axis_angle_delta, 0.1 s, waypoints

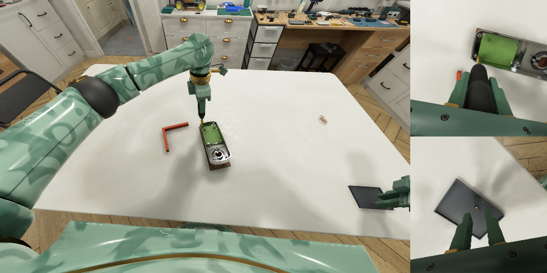R 285 -590 805, -1 0 -100, -79 61 1, 22. L 572 49 921, 0 0 -100, -96 -28 0, 30. Base. Camera 158 5 1310, 57 4 -82, 7 -100 0

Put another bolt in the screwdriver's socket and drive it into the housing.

right position: 0.0 0.0 0.0; rotation: 0.18 -0.22 -0.96 0.3
left position: 0.0 0.0 -0.4; rotation: 0.41 0.05 0.91 0.6; gripper: 1.5
base: 0.0 0.0 0.0
